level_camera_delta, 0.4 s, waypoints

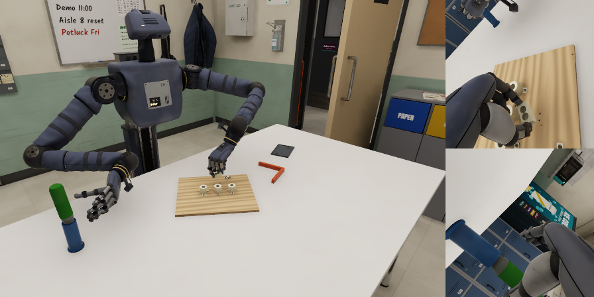R -423 495 683, -74 10 -66, 67 15 -73, 96, tips 15 -12 123, 21 105 124, 4 106 126, -12 107 122, -29 104 102. L -24 558 1000, 1 100 -1, 78 0 62, 15, tips 15 -26 124, 15 -69 125, 6 -44 66, -10 -42 59, -21 -41 54. Camera 624, 0 41 91, 100 0 0

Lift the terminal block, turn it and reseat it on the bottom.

R500500500500500500500t500500500i500500500m500500500r500499500l500500500 L497501501500552500486t500496499i500503499m500499499r500500499l500499499
